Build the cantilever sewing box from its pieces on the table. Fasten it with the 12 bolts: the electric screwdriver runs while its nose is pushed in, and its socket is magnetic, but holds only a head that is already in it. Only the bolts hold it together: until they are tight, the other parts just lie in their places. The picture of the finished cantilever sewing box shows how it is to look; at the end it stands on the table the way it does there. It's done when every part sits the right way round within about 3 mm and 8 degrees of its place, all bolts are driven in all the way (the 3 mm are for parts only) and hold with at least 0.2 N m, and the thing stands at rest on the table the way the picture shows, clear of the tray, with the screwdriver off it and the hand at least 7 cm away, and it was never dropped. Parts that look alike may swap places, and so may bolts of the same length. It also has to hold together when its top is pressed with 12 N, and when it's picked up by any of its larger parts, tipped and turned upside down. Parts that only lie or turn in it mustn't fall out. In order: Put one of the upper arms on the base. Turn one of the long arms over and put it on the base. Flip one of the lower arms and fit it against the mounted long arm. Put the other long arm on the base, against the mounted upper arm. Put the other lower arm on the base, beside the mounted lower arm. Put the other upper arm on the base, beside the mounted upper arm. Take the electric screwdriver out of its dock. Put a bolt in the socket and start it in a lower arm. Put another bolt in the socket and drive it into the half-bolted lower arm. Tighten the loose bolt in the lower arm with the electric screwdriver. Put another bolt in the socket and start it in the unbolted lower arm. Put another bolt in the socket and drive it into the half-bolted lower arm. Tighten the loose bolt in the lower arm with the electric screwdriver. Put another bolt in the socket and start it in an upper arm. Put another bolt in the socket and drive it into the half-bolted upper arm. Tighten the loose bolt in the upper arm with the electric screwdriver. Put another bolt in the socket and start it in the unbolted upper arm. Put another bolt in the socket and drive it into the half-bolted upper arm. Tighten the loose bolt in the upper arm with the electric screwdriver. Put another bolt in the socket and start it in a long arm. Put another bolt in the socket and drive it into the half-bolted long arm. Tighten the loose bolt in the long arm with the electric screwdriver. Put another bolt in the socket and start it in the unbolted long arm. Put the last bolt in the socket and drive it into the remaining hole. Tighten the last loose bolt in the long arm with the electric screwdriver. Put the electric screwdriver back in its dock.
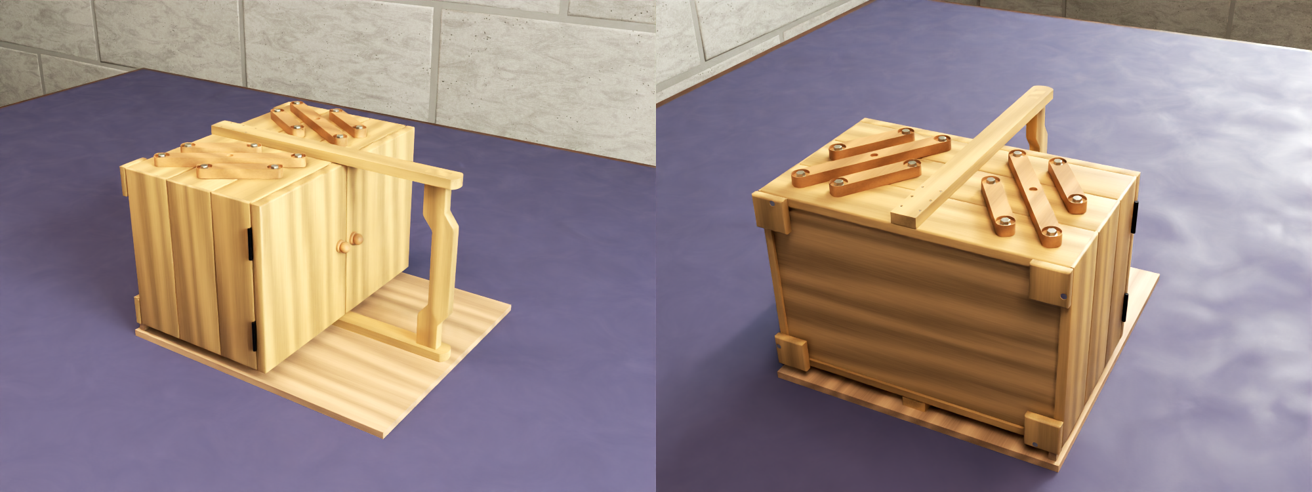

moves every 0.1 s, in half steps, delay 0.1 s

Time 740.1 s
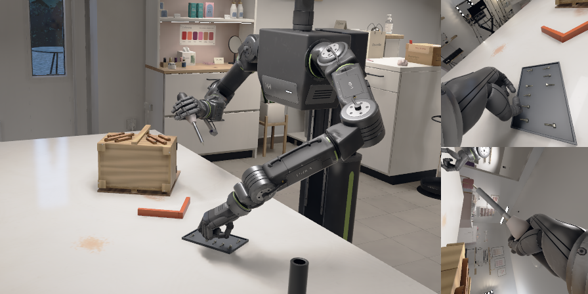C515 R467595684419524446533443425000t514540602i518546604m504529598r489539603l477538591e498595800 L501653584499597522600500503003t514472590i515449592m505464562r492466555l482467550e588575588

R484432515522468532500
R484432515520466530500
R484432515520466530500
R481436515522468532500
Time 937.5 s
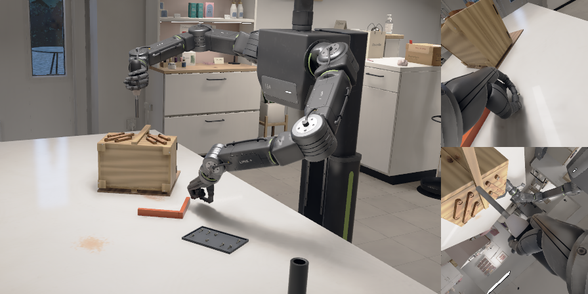C515 R424578713447517417585521451000t514541601i518545604m504529598r489539603l477539591e482544808 L493657658516597515571500429000t515466590i517455591m505462553r492464547l482465543e561588598

hold
hold
hold
hold
Rl501498499
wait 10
Ri498482490
hold
Rl500499500
Rt506516492
hold
hold
Rm500499500
hold
hold
hold
Lt501495497
hold
hold
hold
hold
Rm500499499
hold
hold
hold
hold
hold
hold
hold
Rl501498499
hold
hold
hold
hold
hold
hold
hold
Lt502495497
hold
hold
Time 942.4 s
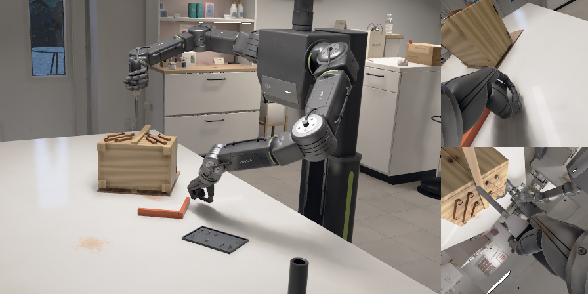C515 R424578713447517417585521451000t514541601i518545604m504529598r489539603l478538590e482544808 L493657658516597515571500429000t515466590i517455591m505462553r492464547l482465543e561588598

hold
Rl500499500
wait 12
Lt501495498
hold
hold
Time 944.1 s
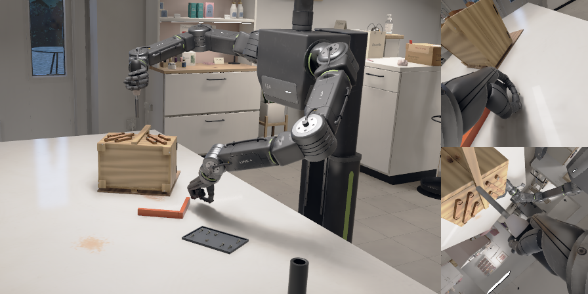C515 R424578713447517417585521451000t514541601i518545604m504529598r489539603l477539591e482544808 L493657658516597515571500429000t516466590i517455591m505462553r492464547l482465543e561588598

hold
hold
hold
hold
hold
hold
hold
hold
hold
Rl501498499
hold
hold
hold
Rm500498499
hold
hold
hold
hold
hold
Lt501495497
hold
Rl500499500
hold
hold
hold
hold
hold
hold
hold
hold
hold
hold
hold
hold
hold
Ri498483491
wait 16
Rt505516493
hold
Rt505516492
hold
hold
hold
hold
Rl501498499
hold
hold
hold
hold
Rm501498498
hold
hold
hold
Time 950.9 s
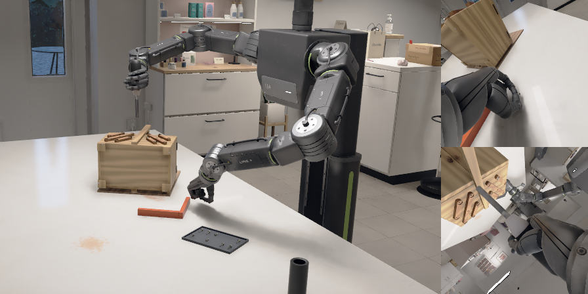C515 R424578713447517417585521451000t514541601i518546604m505529598r489539603l477539591e482544808 L493657658516597515571500429000t516466590i517455591m505462553r492464547l482465543e561588598

Rm500498499
hold
hold
hold
hold
hold
Rl500499500
hold
hold
hold
hold
hold
hold
hold
hold
hold
Rm500499499
Rl501498499
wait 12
Rm500499500
Rl500499499
hold
Rt506515492
Rm500498499
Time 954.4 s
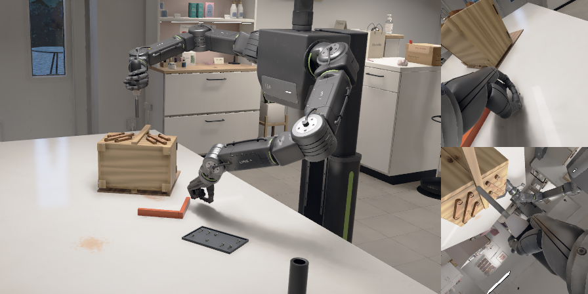C515 R424578713447517417585521451000t514541601i518546604m504529598r489539603l477539590e482544808 L493657658516597515571500429000t516466590i517455591m505462553r492464547l482465543e561588598

Rl499499500
Rt506515493
hold
hold
Rt506516492
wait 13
Rm500498498
hold
hold
Rm500499499
Rm500499500
Rl499499500
hold
hold
hold
hold
hold
hold
hold
hold
hold
hold
Rl500498499
hold
hold
hold
hold
hold
Rl499499500
hold
hold
hold
hold
hold
hold
hold
hold
hold
hold
Rm500498498
hold
hold
Rm500499500l500498500
hold
hold
hold
hold
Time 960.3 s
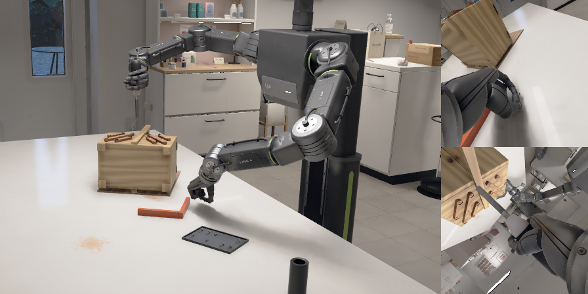C515 R424578713447517417585521451000t514541601i518546604m504529599r489539603l478538590e482544808 L493657658516597515571500429000t516466590i517455591m505462553r492464547l482465543e561588598

hold
hold
hold
hold
hold
Rl501498499
hold
hold
hold
hold
hold
hold
hold
hold
hold
hold
hold
hold
hold
hold
Rl500499500
hold
hold
hold
hold
hold
hold
hold
hold
hold
hold
hold
Rl501498499
hold
hold
hold
hold
hold
hold
hold
hold
hold
hold
Rl500499499
hold
hold
hold
Rl499499500
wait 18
Rl499499500
hold
hold
hold
hold
hold
hold
hold
hold
hold
hold
hold
hold
Rl500498499
hold
hold
hold
Rl499499500
Rm501498498
hold
hold
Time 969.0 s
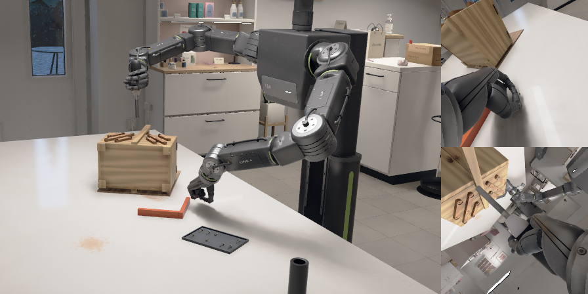C515 R424578713447517417585521451000t514541601i518546604m505529598r489539603l477539590e482544808 L493657658516597515571500429000t516466590i517455591m505462553r492464547l482465543e561588598

Rm500498498
Rm500497498
hold
Rm500499499
Rm500499500
hold
Rl500498500
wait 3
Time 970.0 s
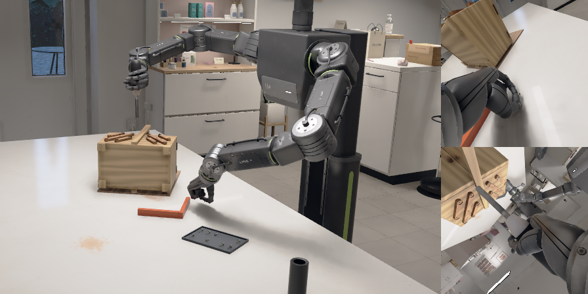C515 R424578713447517417585521451000t514541601i518546604m505529598r489539603l477539591e482544808 L493657658516597515571500429000t516466590i517455591m505462553r492464547l482465543e561588598

hold
hold
hold
hold
hold
hold
Rl501498499
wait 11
Rm500499499
hold
hold
hold
Rl500499500
hold
hold
hold
hold
hold
hold
hold
Rm500500501
hold
Rm500499500
Rl501498499
Rm500499498
hold
Rm500499499
hold
hold
hold
hold
hold
Li500504498
hold
Rm500500501l500499499
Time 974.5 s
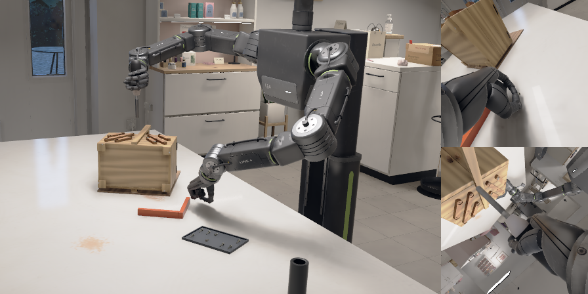C515 R424578713447517417585521451000t514541601i518546604m504529598r489539603l478538590e482544808 L493657658516597515571500429000t516466590i516455591m505462553r492464547l482465543e561588598

hold
Rm500499500
Rm500499499
Rl499499500
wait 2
Lt500495497
hold
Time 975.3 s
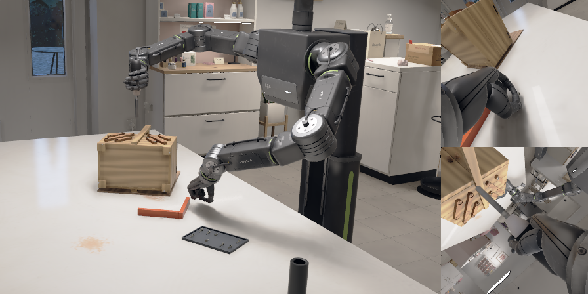C515 R424578713447517417585521451000t514541601i518546604m504530599r489539603l477539590e482544808 L493657658516597515571500429000t516466590i516455591m505462553r492464547l482465543e561588598

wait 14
Rl499499500
hold
hold
hold
hold
hold
hold
hold
hold
hold
hold
hold
hold
Rl500498499
Ri498484492
Rm500499499
Ri498483491
hold
Rl499499500
hold
hold
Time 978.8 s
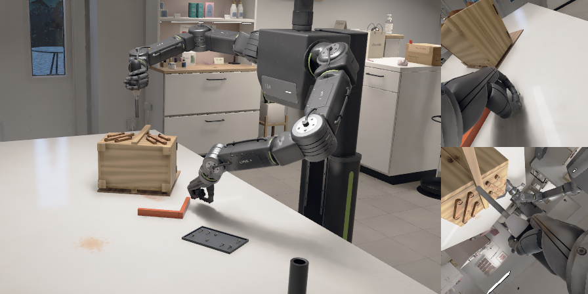C515 R424578713447517417585521451000t514541601i518546604m504529598r489539603l477539590e482544808 L493657658516597515571500429000t515466590i516455591m505462553r492464547l482465543e561588598

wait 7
Lt500495497
hold
hold
hold
hold
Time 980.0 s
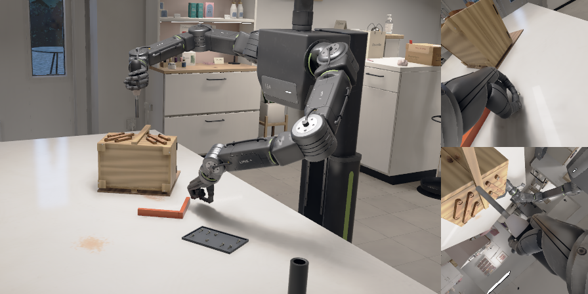C515 R424578713447517417585521451000t514541601i518546604m504529598r489539603l477539590e482544808 L493657658516597515571500429000t515466590i516455591m505462553r492464547l482465543e561588598

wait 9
Lt500495497
hold
Li501504497
hold
Rm500500501
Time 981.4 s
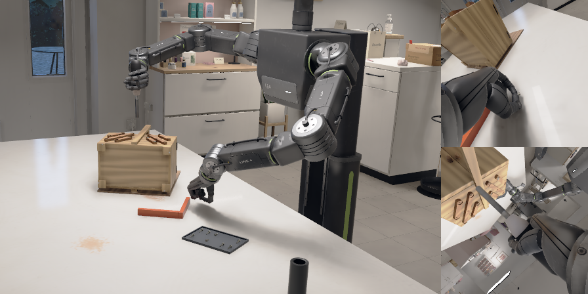C515 R424578713447517417585521451000t514541601i518546604m504529598r489539603l477539590e482544808 L493657658516597515571500429000t515466590i516455591m505462553r492464547l482465543e561588598

hold
Rm500499500
hold
hold
hold
hold
hold
hold
hold
Rm500498498
hold
Rm500499499
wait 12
Rt505515492
hold
hold
Rt505515493
